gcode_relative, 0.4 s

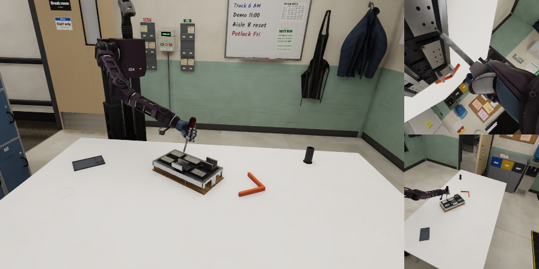R 721 -27 174, 96 -13 -24, 4 93 -36, 0, tips 30 53 86, 16 29 60, 5 27 60, -7 24 57, -18 24 56. Base. Camera 1539 -703 671, -68 61 -41, 66 75 2

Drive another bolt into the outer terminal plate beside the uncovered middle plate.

G91 G1 X-0.9 Y-1.3 Z-3.1 A0.0 B-0.2 C0.0 S0.0
